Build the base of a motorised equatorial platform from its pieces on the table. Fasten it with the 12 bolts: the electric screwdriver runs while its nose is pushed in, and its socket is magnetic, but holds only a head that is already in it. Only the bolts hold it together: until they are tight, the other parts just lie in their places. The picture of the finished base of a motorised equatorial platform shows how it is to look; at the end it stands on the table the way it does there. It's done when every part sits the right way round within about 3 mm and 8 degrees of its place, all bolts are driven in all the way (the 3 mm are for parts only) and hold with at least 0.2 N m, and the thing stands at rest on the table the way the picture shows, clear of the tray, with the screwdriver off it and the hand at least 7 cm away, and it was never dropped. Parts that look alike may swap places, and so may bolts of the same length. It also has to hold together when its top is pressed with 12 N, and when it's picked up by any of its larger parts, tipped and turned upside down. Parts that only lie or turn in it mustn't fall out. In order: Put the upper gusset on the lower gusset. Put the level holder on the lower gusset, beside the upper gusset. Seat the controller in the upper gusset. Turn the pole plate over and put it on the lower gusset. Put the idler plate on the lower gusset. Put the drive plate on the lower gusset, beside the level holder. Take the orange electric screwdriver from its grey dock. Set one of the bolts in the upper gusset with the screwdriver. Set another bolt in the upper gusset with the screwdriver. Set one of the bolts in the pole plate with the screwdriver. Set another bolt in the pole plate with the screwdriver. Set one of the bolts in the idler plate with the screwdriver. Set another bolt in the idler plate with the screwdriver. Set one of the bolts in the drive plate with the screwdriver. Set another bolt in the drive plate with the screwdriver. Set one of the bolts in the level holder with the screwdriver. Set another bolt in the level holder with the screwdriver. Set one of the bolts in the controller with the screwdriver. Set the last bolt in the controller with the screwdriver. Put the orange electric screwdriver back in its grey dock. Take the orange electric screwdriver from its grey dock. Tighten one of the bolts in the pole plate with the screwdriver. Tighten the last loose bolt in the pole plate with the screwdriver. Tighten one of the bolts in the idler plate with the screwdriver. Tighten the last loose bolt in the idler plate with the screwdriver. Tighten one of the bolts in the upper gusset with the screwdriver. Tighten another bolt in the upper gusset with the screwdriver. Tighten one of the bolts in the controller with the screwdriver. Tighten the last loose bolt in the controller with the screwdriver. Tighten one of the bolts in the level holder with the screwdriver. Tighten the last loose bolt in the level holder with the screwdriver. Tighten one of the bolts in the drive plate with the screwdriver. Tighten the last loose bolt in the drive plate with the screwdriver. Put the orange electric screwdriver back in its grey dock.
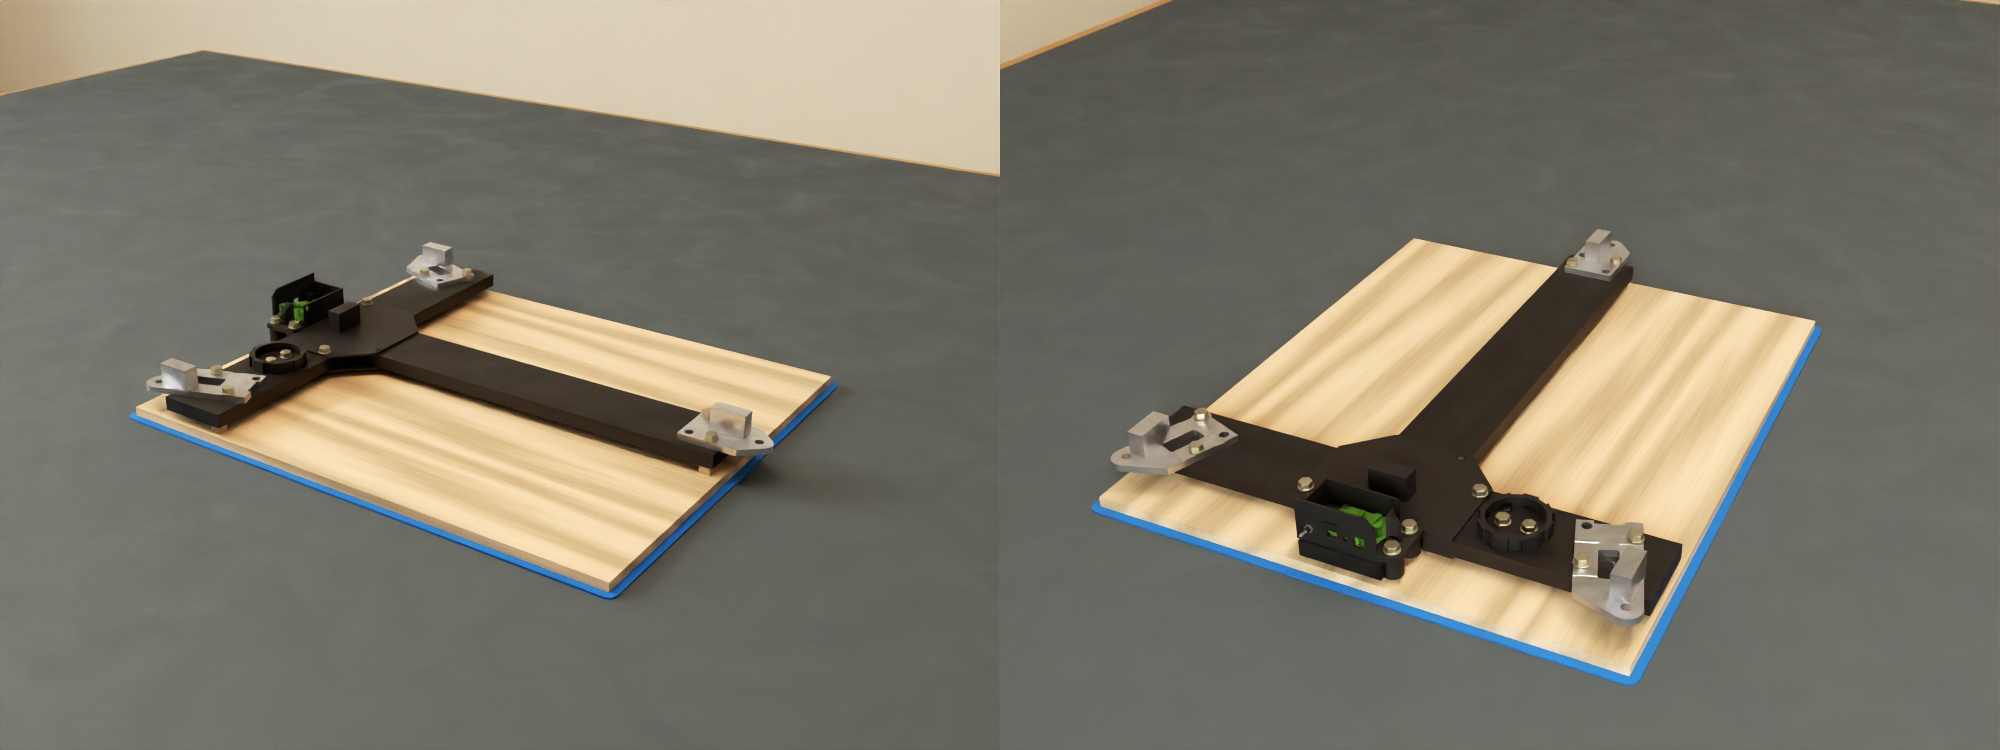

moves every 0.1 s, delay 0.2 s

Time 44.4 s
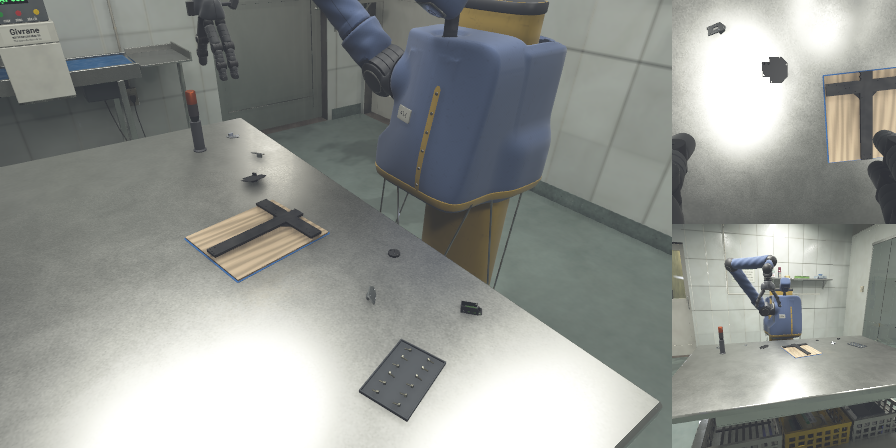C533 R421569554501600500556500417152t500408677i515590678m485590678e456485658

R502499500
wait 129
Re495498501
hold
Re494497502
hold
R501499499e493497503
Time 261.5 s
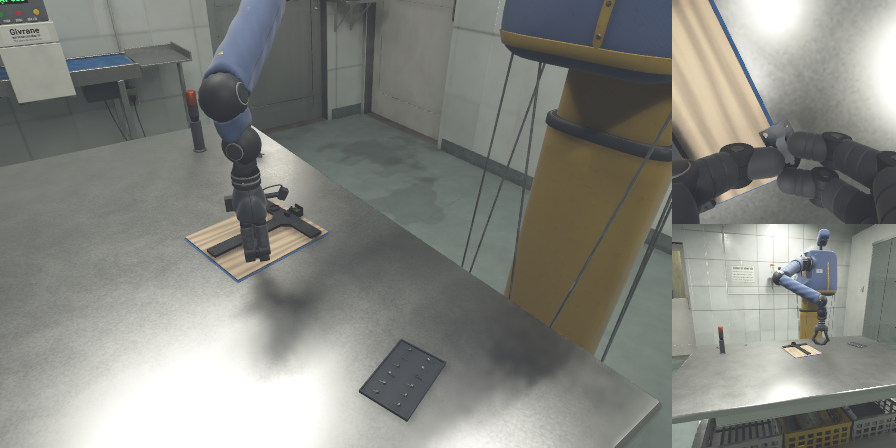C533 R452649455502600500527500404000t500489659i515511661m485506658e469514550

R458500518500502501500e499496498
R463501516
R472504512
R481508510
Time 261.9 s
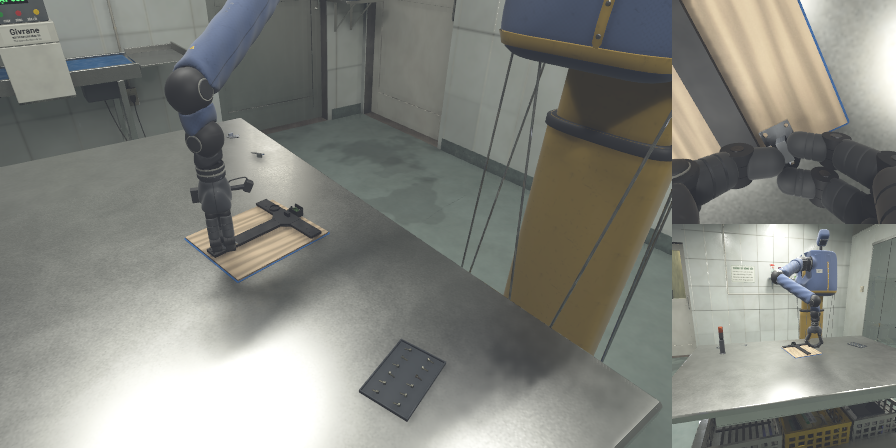C533 R430650465502600500525500403000t500489659i515511661m485506658e469511552

R489510506
R495510503500501501500
R500508501
R501505501
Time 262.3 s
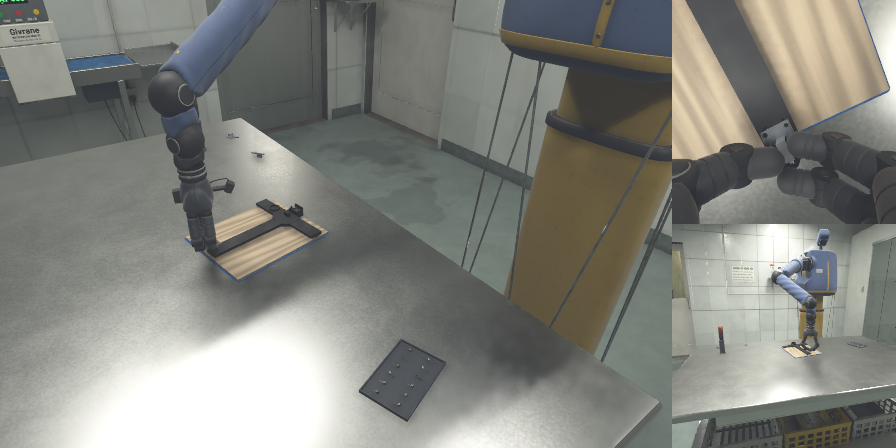C533 R422654468502600500525500403000t500489659i515511661m485506658e469514550

hold
R502499500
hold
hold
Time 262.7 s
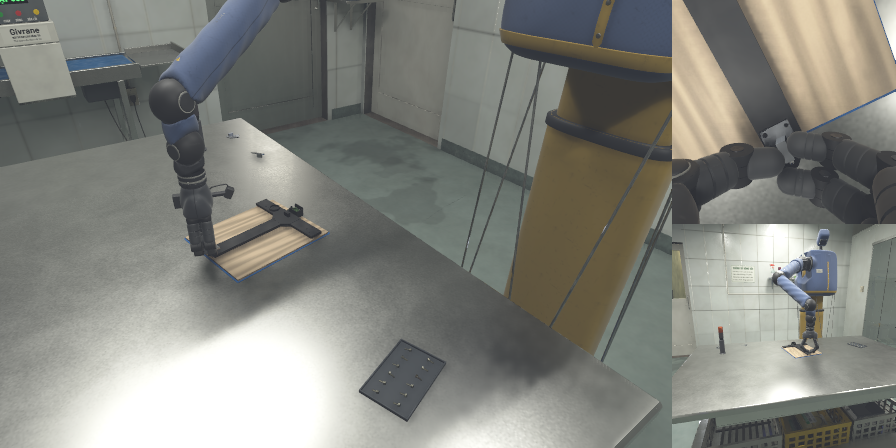C533 R422657469502600500524500403000t500489659i515511661m485506658e470515549

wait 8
R502499500
R502500500
R501501500
R501501500
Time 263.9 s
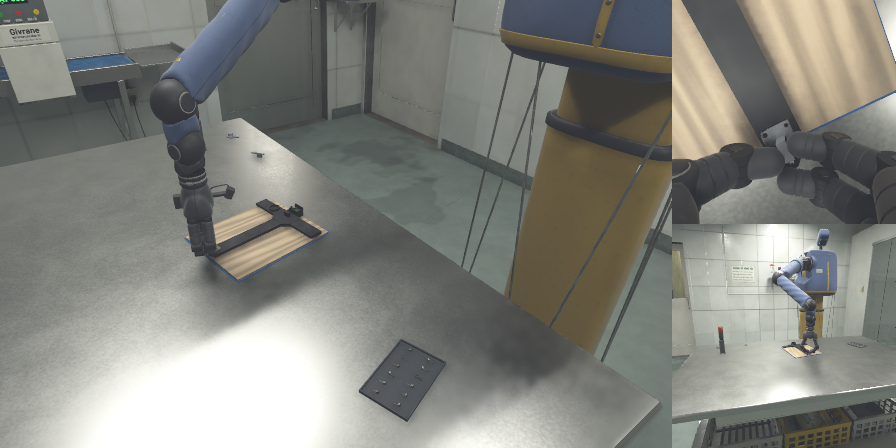C533 R422657469501600500524500403000t500489659i515511661m485506658e470515549

Ri500492495
R501500500
R501500500
R501500500
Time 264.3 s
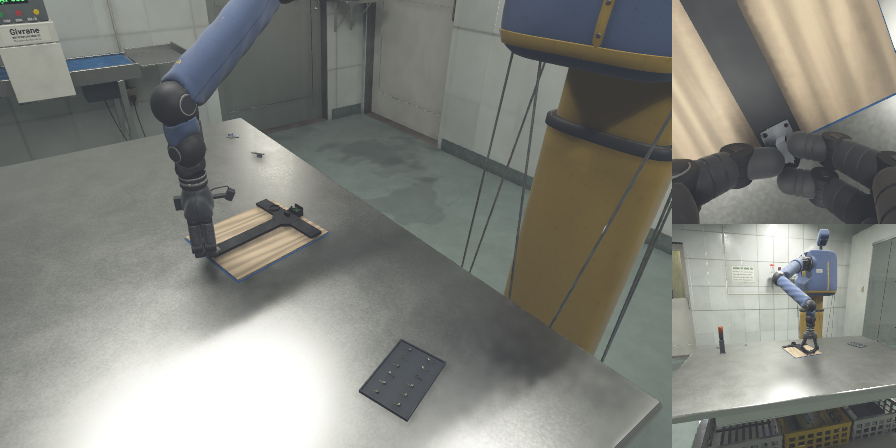C533 R422658469502600500524500403000t500489659i515511661m485506658e470515549

R501500500
Rt500503499
R501498500
hold
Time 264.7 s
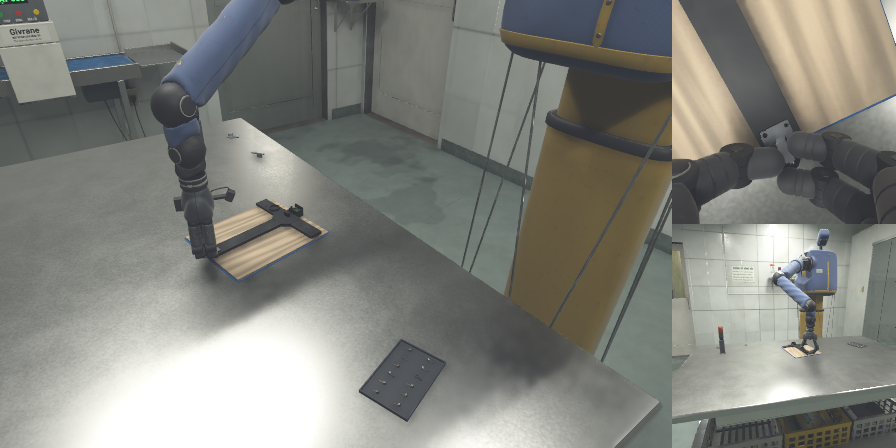C533 R422659469501600500524500403000t500489659i515511660m485506658e470516549

hold
Rt500504498
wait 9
Rt500502499i500495497
Rt500501500i500499500
Rt500499500i500501500m500501500
Rt500497500i500503500m500503500
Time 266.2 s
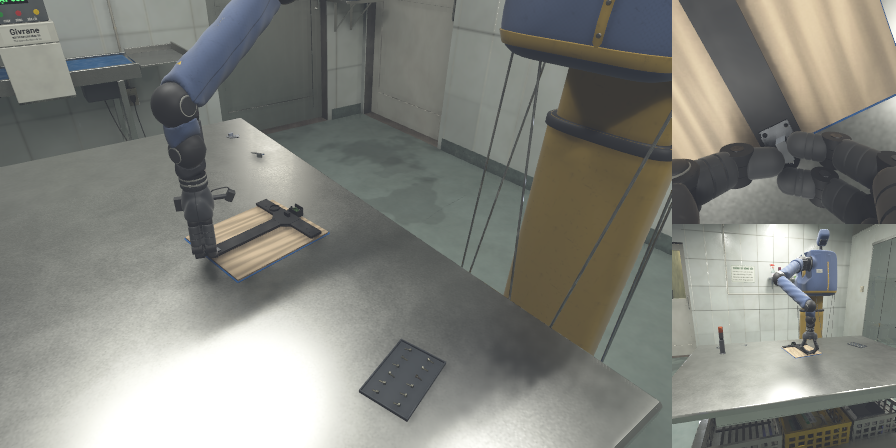C533 R422659469501600500524500403000t500489659i515511660m485506658e470516549

Rt500496500i500504500m500504500
Rt500494500i500505500m500508501
Rt500492499i500509499m500512501
Ri500506499m500510501
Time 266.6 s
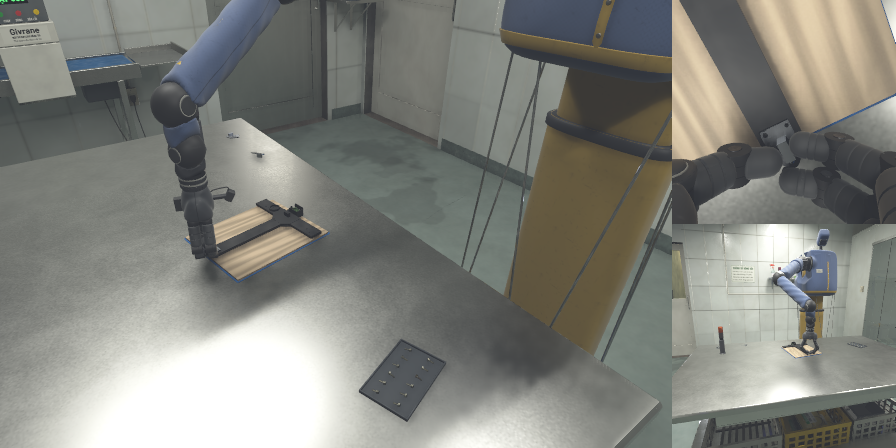C533 R422659469501600500524500403002t500486659i515514661m485508658e470516549

Rt500496500i500503500m500507501
hold
hold
hold
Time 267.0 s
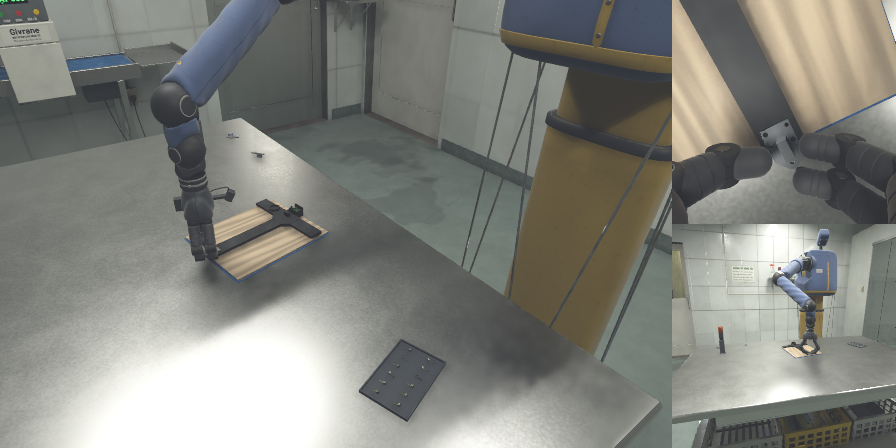C533 R422659469501600500524500403019t500479658i515521660m485519659e470516549

R502497500
R502496500
R501495500t500495500i500505500m500506501
R501492500t500487500i500514499m500514500
R501488500t500486501i500513500
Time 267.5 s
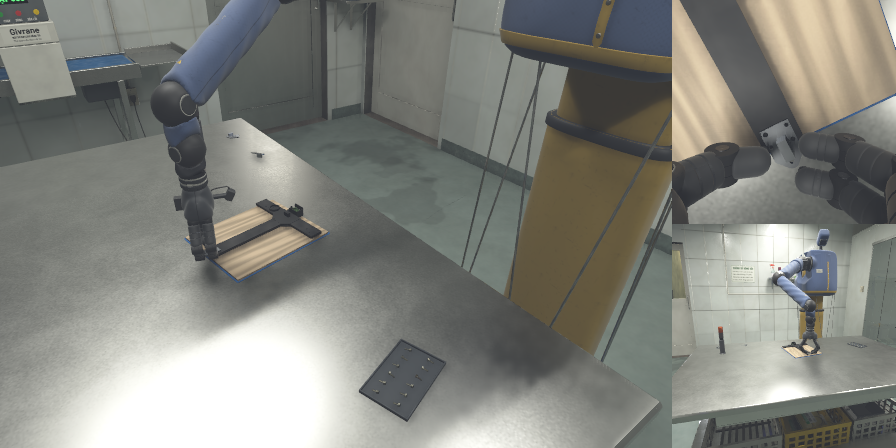C533 R422658469501600500524500403020t500478659i515521660m485520660e470516549

R502482499m500509500
R502480499
R502483499t500499500
R501488500t500500499
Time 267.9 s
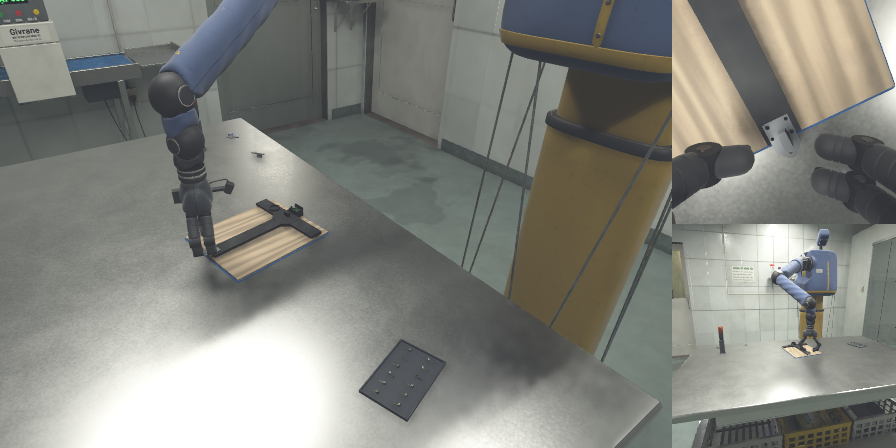C533 R422651469501600500524500403047t500464660i515534660m485534660e469512552

hold
hold
hold
hold
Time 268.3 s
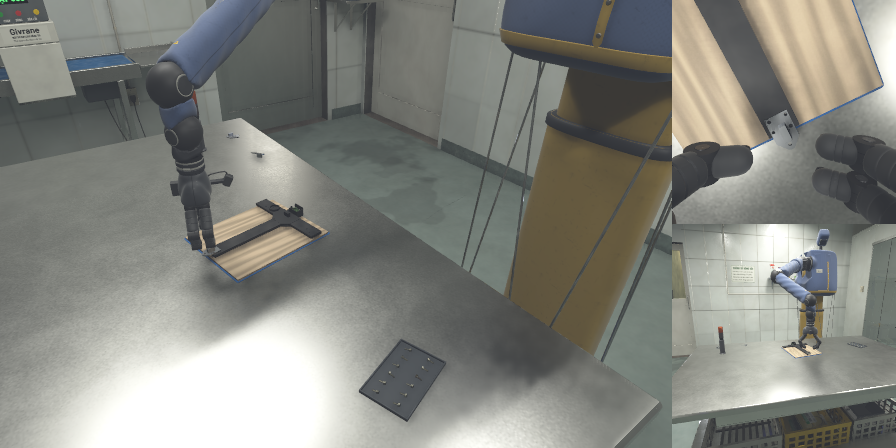C533 R422649469501600500524500403048t500464659i515534660m485534660e469511553

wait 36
B500497500
B500492500
R501498500 B500487500
B500481500
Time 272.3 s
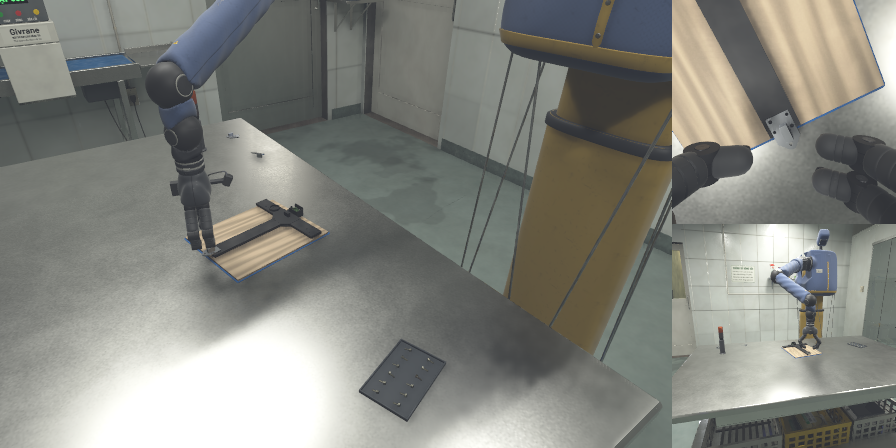C533 R421649470501600500524500403048t500464659i515534660m485534660e468511554

B500476500
B500472500
B500467500
B500463500
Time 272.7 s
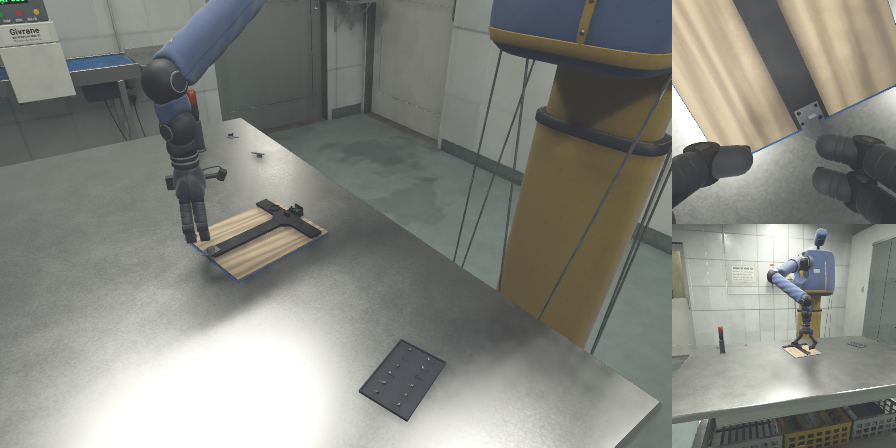C533 R416649477501600500524500403048t500464659i515534660m485534660e464511560

B500460501
B500457500
B499455500
B499453500
